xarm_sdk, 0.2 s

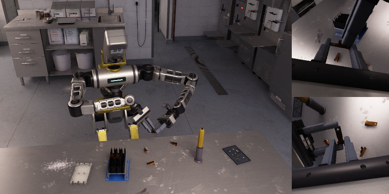R 457 122 940, 42 50 -76, 41 -85 -33, 19. L 470 144 928, 42 -85 -33, -85 -24 -47, 43. Base. Camera 1674 -261 1864, -84 24 -49, 28 96 0
right.set_servo_cartesian([457.1, 122.4, 939.6, -156.8, -34.0, 12.6])
right.set_gripper_position(148)
left.set_servo_cartesian([469.7, 143.9, 928.4, -125.3, -55.2, -123.6])
left.set_gripper_position(335)
base.move(0.0, 0.0, 0.0)

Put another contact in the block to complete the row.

right.set_gripper_position(76)
left.set_servo_cartesian([469.7, 143.9, 928.5, -125.3, -55.1, -123.6])
left.set_gripper_position(254)
base.move(0.0, -0.1, 0.0)
